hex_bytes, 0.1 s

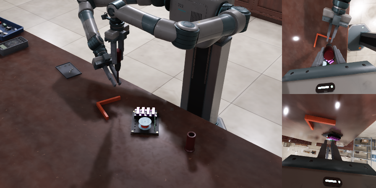R -99 1109 1587, 46 46 -76, 86 0 52, 18. L -92 961 1575, 0 100 0, 58 0 82, 38. Base. Camera 1217, 1 60 80, 100 -2 0

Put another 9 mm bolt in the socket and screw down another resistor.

8247F67B780981B7EBDCD7BE7F0801800800800C8E800800800
